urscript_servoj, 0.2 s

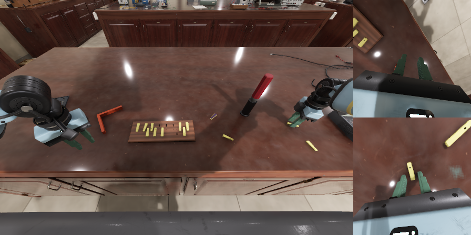R joints 120 51 -121 42 -66 70 100, 579 -589 19, 0 0 -100, -92 39 0, 30. L joints 124 71 -95 126 -90 88 -85, 410 321 122, 0 0 -100, -64 77 0, 30. Torso joints 364. Base. Head 0 50. Camera 206 0 501, 64 0 -77, 0 -100 0
servoj([2.1002, 0.8965, -2.1074, 0.7392, -1.1551, 1.2245, 1.7413]) # right
rq_move(185) # right
servoj([2.1563, 1.2315, -1.6549, 2.1966, -1.5708, 1.5342, -1.4813]) # left
rq_move(185) # left
set_torso([0.364])
set_base([0.000, 0.000, 0.0000])
set_head([-0.0024, 0.8727])

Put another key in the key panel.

servoj([2.0871, 0.8925, -2.1047, 0.7315, -1.1519, 1.2161, 1.7379]) # right
set_base([0.000, 0.000, 0.0001])
